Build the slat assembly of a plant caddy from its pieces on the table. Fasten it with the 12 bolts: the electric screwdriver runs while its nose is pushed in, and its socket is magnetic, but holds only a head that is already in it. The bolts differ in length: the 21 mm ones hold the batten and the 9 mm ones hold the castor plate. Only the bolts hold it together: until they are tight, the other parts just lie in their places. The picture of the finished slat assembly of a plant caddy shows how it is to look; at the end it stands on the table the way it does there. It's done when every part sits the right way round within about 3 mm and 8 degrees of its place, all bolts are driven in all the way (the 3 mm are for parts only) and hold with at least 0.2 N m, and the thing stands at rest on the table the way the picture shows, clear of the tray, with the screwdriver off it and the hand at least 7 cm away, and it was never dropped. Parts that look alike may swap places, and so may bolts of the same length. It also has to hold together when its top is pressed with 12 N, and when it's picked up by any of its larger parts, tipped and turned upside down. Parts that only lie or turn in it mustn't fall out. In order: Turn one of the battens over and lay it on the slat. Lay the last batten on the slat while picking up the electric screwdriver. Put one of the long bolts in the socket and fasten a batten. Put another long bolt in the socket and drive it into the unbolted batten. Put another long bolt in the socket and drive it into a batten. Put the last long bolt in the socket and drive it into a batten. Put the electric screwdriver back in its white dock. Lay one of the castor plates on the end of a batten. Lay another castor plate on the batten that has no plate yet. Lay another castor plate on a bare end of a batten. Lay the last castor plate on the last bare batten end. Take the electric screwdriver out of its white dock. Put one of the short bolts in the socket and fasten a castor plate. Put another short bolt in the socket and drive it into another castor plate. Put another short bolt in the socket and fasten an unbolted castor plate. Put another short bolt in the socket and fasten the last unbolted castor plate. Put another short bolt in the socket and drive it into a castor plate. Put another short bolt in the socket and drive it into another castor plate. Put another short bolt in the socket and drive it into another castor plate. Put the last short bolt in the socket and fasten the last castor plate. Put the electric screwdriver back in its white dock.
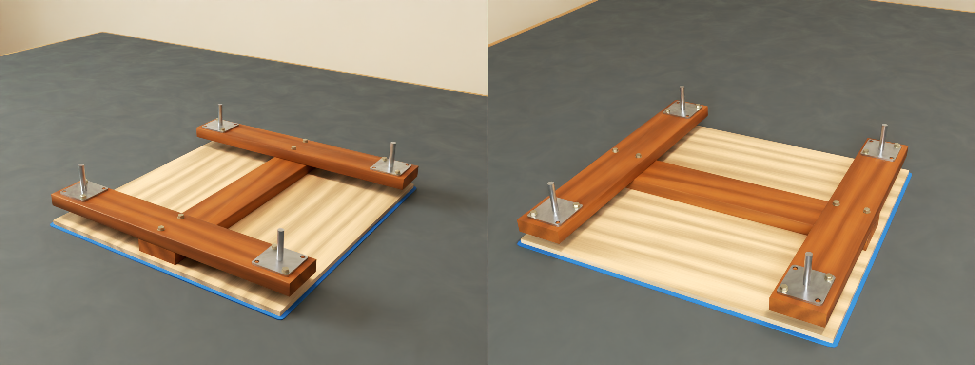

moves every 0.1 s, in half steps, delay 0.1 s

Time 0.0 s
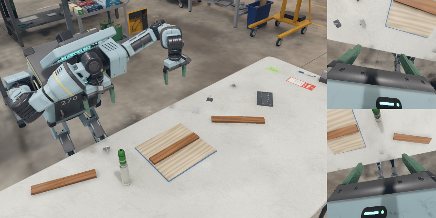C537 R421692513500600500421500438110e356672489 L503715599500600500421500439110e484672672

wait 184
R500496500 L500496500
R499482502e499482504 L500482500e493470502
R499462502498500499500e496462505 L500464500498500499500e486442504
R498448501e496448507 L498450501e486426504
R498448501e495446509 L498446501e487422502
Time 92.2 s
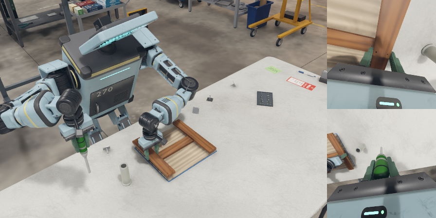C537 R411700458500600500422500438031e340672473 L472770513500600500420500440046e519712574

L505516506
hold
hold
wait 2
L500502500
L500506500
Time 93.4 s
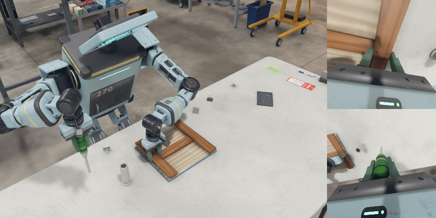C537 R411700458500600500422500438031e340672473 L474774515500600500420500440046e520715577

hold
hold
hold
hold
hold
L502506501
L504504501
hold
hold
L504504501
hold
hold
hold
hold
L500504500
L496504499
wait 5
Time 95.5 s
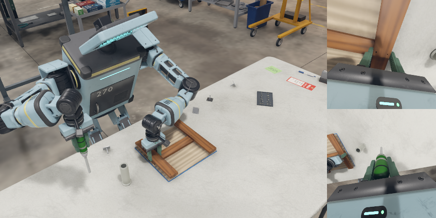C537 R411700458500600500422500438031e340672473 L474774515500600500420500440046e520715577

hold
L496504499500500500522
L496506499
L498504499
hold
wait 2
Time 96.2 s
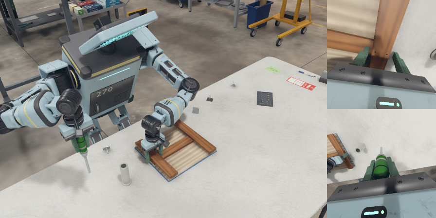C537 R411700458500600500421500438031e340672473 L473775515500600500420500440068e520715576

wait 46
L500494500
L500474500
L500450500
L501428502
L506418506
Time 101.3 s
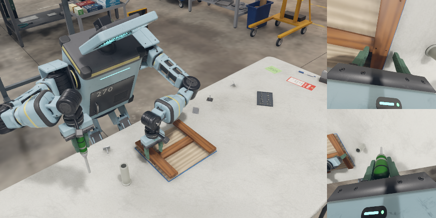C537 R411700458500600500422500438031e340672473 L473767515500600500420500440068e521713576

L517422514500498500500
L529434521500496500500e530464518
L546454533502492501500
L562472544502490501500
L574486552500488500500
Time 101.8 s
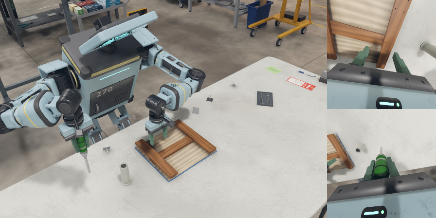C537 R411700458500600500422500438031e340672473 L480750520500600500422500437068e528704580

L580492558500488500500
L580494560500488500500e546488581
L580494558500488500500
L583494557502488501500
L582494559502488501500
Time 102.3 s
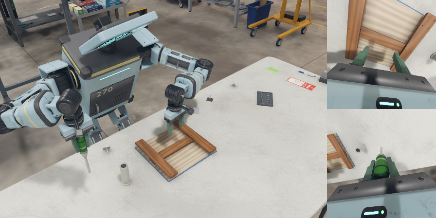C537 R411700458500600500422500438031e340672473 L503747537500600499431500428068e541702602

L582494559500488500500
L582496559500488500500
L582496559501488498500e512480583
L580496560501488498500
L580494558500488500500
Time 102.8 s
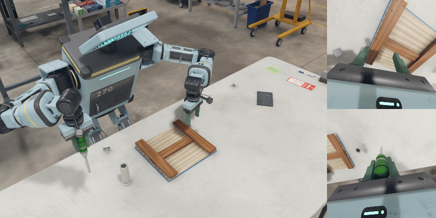C537 R411700458500600500421500438031e340672473 L526746553500600499439500421068e546698626

L580496558502488501500
L580494558502488501500
L580494558500488500500
L580492558500488500500
L580492558500488500500
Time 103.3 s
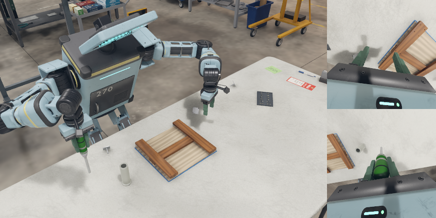C537 R411700458500600500422500438031e340672473 L548744570500600500449500414068e545694645

L580494558501488498500
L580494558501486498500
L580494558500486500500
L580494558500488500500
L583494557501488498500
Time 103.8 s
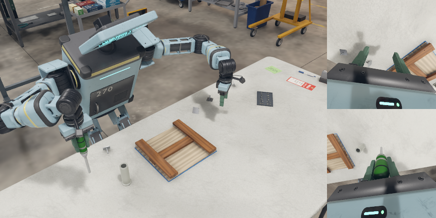C537 R411700458500600500422500438031e340672473 L570743586499600500460499408068e542690657

L583494557501488498500
L580496558500488500500e498488508
L580494560500488500500
L579494558501488498500
L570496551501490498500
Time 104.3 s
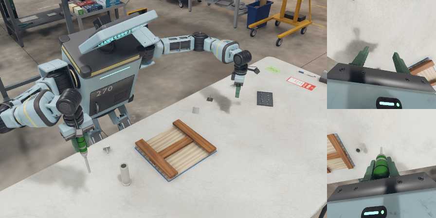C537 R411700458500600500422500438031e340671473 L593741602499600500471499404068e541688660

L557494540501492498500
L541496529500494500500
L521498515
hold
hold
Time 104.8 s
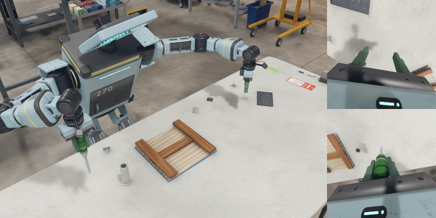C537 R411700458500600500422500438031e340671473 L604740611499600499476499403068e542689658

hold
hold
B500502500
B500506500
B500511500
B500516500
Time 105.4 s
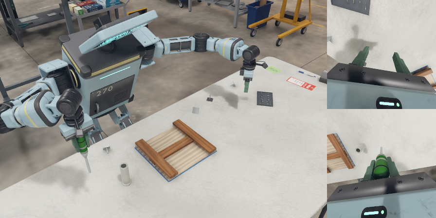C537 R411700458500600500422500438031e341671474 L604740611500600500476500403068e543688658

B500521500
B500526500
B500530500
B500532500
B499534500
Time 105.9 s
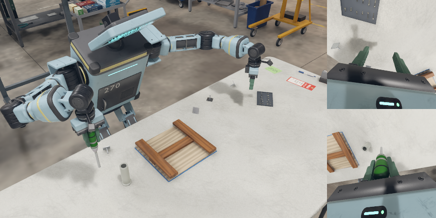C537 R420700465500600500422500438031e350671482 L613740618500600500476500403068e553688666

B499535499
B500536499
B500535500
B500534500
B500532500
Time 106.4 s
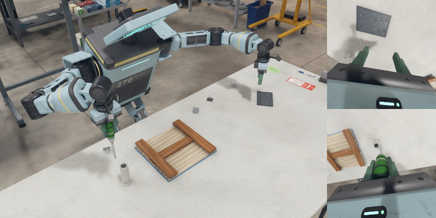C537 R436700478500600500421500438031e365671494 L629740631500600499476499403068e568688678

B500528500
B500524500
B500521500
B500516500
B500510500
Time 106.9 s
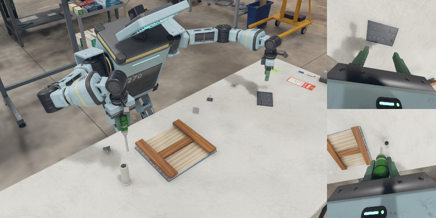C537 R448700487500600500421500438031e377671503 L641740640500600499476499403068e580688687

B500505500
hold
hold
hold
hold
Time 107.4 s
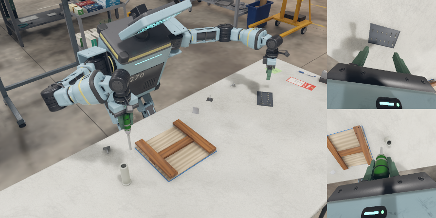C537 R450700489500600500421500438031e379671505 L643740641500600500476499403068e582689689

hold
hold
hold
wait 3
L500510500500500500511
L500526500
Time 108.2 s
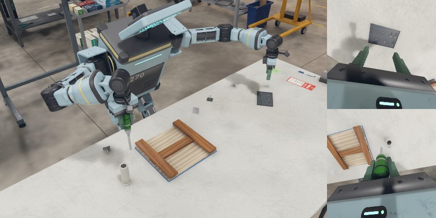C537 R450700489500600500421500438031e379671505 L643740642500600499476499403068e582689689

L500542500500500500528
L500556500
L500558500500500500517
L500550500
L499532502
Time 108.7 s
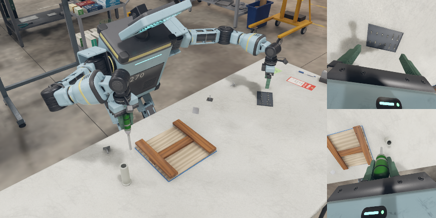C537 R450700489500600500421500438031e379671505 L643753641500600500476500403110e582692688

L499514502
hold
hold
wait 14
L502510492500500500473
L506528479
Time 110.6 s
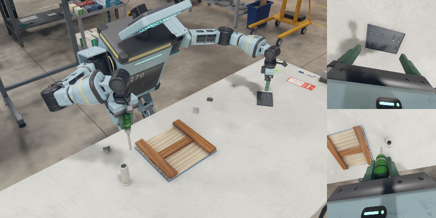C537 R450700489500600500421500438031e379671505 L643756642500600500476500403110e582693688

L512550466500502500460
L516566455501502498460
L517568453501502498460
L514556460500502500460
L510534476500500500463
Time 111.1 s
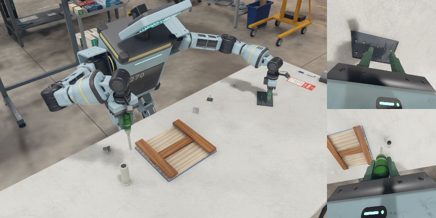C537 R450700489500600500421500438031e379671505 L647770632500600500475500403047e584700675

L505514489501500498500
hold
hold
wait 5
L500502500
L500506500
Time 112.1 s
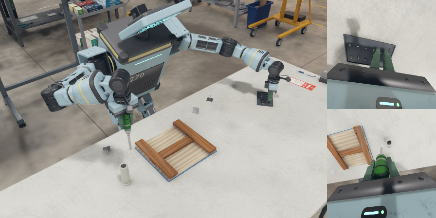C537 R450700489500600500421500438031e379671505 L648774629500600500474500403010e584703669

L502510499
L502510499
L502510499
L502510501
L502510501
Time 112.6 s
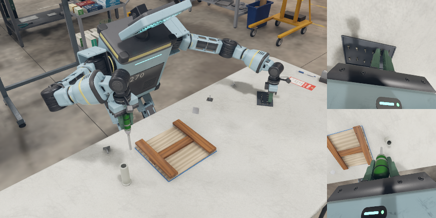C537 R450700489500600500421500438031e379671505 L649777629500600500474500403010e584704667

L500510500
L499510498
L500510500
L500508500
L500500500
